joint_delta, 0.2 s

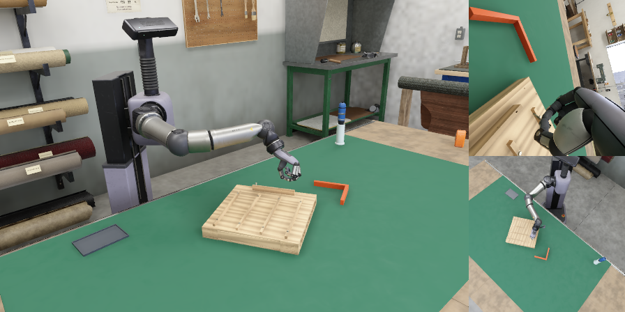R joints 83 53 100 77 -131 -74 36, 626 -339 98, -8 -29 -95, 97 -25 0, 0, tips 15 34 90, 16 45 91, 5 37 58, -8 35 51. Torso joints 659. Base. Camera 599 -1499 654, -13 92 -37, 99 12 -4

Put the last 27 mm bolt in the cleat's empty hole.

R500502500503500500501500t500501500i500499499m500500500r500500500 B501499504
